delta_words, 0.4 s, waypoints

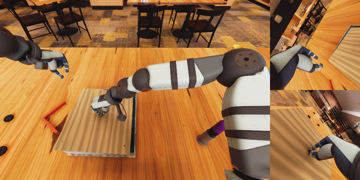R -145 458 252, -13 99 0, -99 -13 8, 0, tips 13 31 104, 14 47 106, 6 38 53, -8 36 47. L -272 307 341, 0 100 1, -26 1 -97, 10, tips 13 -23 105, 12 -56 106, 5 -36 62, -8 -34 55. Base. Head 0 50. Camera 568, 0 77 64, 100 0 0

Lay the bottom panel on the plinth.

R down 15 near 1 tipaway 0 open 1t501508497i501491497m500499500r500499501 L right 0 tipaway 0 open 1t500500500i500500500m500500499r500500499 B500500500
